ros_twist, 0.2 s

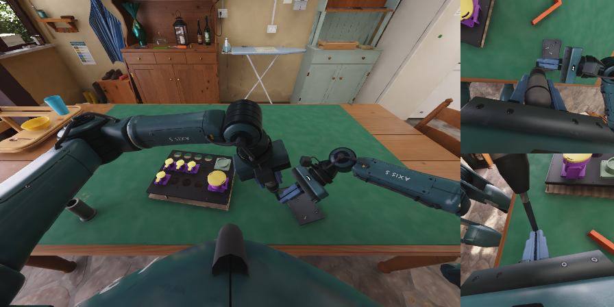R 372 -174 77, -19 70 -69, 97 26 0, 2. L 350 -104 208, 12 -40 -91, 4 -91 41, 35. Base. Head 0 44. Camera 112 0 538, 72 0 -70, 0 -100 0

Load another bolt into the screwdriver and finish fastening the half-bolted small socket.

right_twist: {linear: {x: 0.000, y: 0.000, z: 0.000}, angular: {x: 0.00, y: 0.00, z: 0.00}}
right_gripper: {position: 0.000}
left_twist: {linear: {x: -0.005, y: 0.017, z: -0.010}, angular: {x: -0.26, y: 0.24, z: 0.58}}
left_gripper: {position: 0.025}
cmd_vel: {linear: {x: 0.000, y: 0.000}, angular: {z: 0.00}}
head: {pan: 0.00, tilt: 0.00}
